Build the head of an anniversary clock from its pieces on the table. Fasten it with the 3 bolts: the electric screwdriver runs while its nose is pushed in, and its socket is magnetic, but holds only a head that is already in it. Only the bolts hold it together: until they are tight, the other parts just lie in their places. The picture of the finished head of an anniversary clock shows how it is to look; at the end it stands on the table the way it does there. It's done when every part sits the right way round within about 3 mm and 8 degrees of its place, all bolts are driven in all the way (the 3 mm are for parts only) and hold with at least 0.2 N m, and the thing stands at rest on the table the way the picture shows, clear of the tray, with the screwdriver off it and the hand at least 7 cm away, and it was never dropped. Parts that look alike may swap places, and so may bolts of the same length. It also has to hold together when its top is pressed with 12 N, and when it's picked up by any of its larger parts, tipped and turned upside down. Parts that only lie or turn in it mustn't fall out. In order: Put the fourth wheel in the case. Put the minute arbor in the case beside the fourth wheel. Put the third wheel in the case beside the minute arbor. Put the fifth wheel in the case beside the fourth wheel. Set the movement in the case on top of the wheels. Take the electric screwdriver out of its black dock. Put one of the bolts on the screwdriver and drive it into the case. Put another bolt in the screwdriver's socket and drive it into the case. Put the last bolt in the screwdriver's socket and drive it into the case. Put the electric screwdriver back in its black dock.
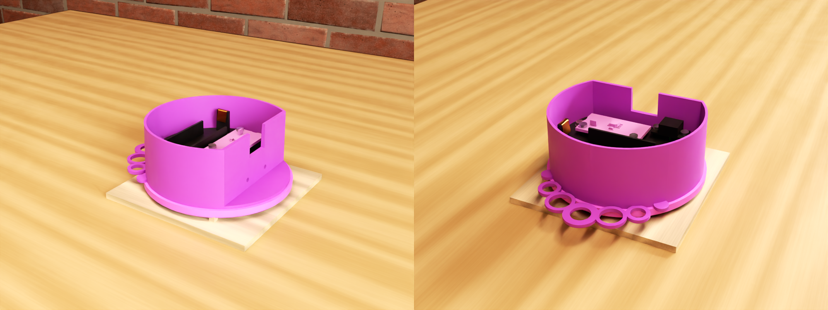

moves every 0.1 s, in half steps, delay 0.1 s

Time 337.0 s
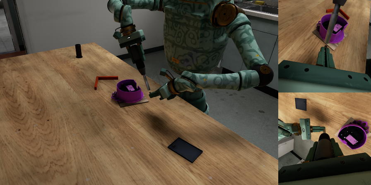C531 R503602490535590475414541530037e474553575 L517641479435561547558500581003e625599453

R504506501 L502496501
R504506501
R503504500
R503504500
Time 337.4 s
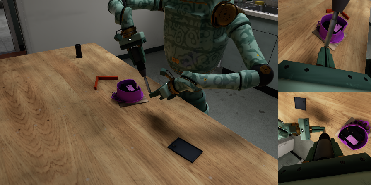C531 R504605489535590475414541530037e474554574 L518640479435561547558500581003e625598453

R503502500
R504504498 L500498500
R504506498
R504506498
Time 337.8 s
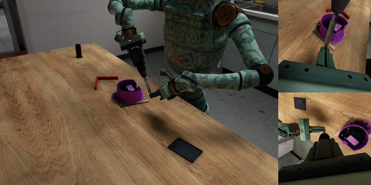C531 R504605489535590475414541530037e474555574 L518641479436561546558500581003e625598453

R506508499
R506508499
R506508499
R504508498
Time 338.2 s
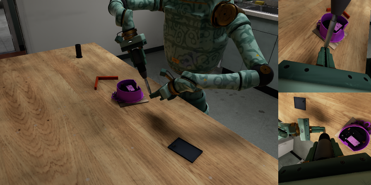C531 R504607489535590475414542529037e474555574 L518641479436562546559500581002e625598453

hold
R502500501
R500496503
R499494504
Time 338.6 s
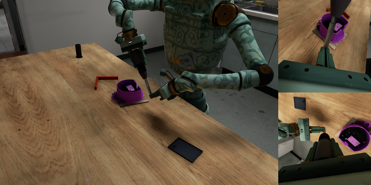C531 R504606489535590475414541529037e474555574 L518641479436561546559500581003e625598453

R499494504
hold
hold
hold
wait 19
